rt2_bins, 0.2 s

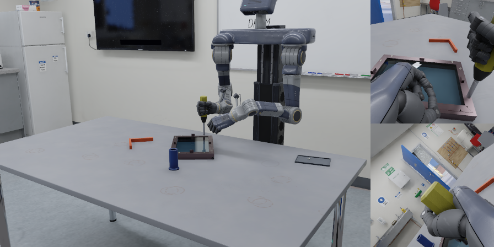R 395 -139 200, 88 47 5, 46 -87 15, 0, tips 36 65 102, 19 35 71, 6 33 71, -9 29 68, -21 29 65. L 389 -75 89, -33 -58 -74, -82 57 -8, 0, tips 18 -40 106, 20 -50 107, 7 -44 69, -10 -41 62, -21 -40 56. Base. Camera 1998 937 602, -78 -58 -24, -59 81 -2

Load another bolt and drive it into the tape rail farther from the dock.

0 128 128 127 128 128 128 255 128 128 128 128 128 128 128 128 128 128 128 128 128 128 128 128 128 128 128 128 128 255 128 128 128 128 128 128 128 128 128 128 128 128 128 128 128 128 128 128
